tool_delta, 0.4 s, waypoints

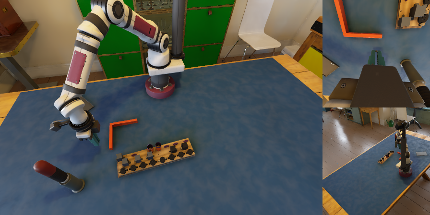R -280 546 282, -8 100 5, 13 6 -99, 6. Camera 614, -2 77 64, 100 3 0

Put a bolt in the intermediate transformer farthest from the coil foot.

R546532497492532488494
